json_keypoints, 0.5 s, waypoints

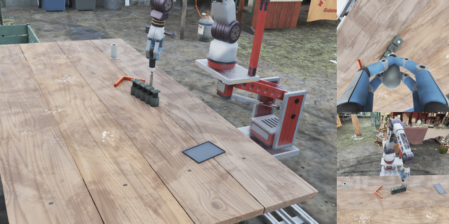R 803 155 998, 7 -7 -99, 64 77 -1, 0, tips 21 -2 141, 18 8 142, -18 9 144, -18 -13 146. Base. Camera 1535 1700 1544, -43 -79 -44, -89 44 7
{"arm": {"points": [794.0, 164.0, 1117.4, 796.4, 147.6, 998.2, 809.2, 163.0, 998.0], "thumb": [20.9, -2.1, 141.0], "index": [18.4, 7.8, 142.1], "middle": [-18.4, 9.4, 144.0], "ring": [-18.4, -13.2, 146.0]}, "base": [0.0, 0.0, 0.000]}

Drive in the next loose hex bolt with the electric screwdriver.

{"arm": {"points": [794.1, 164.0, 1120.3, 796.2, 147.5, 1001.0, 809.0, 162.9, 1000.8], "thumb": [18.3, 17.4, 127.8], "index": [18.4, -28.0, 117.3], "middle": [-18.4, -28.6, 116.2], "ring": [-18.4, 31.4, 114.5]}}
